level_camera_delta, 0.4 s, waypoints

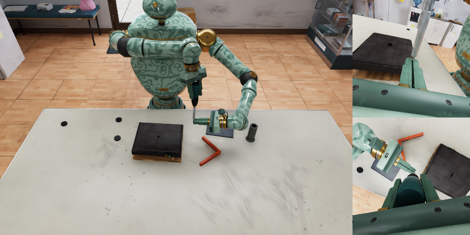R 88 695 908, 15 97 -21, -82 0 -58, 37. L 96 863 909, -97 15 19, 19 -1 98, 2. Base. Camera 991, 0 68 74, 100 0 0

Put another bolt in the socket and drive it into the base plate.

R499501500500500500463 L500500500500500500499 B500500500
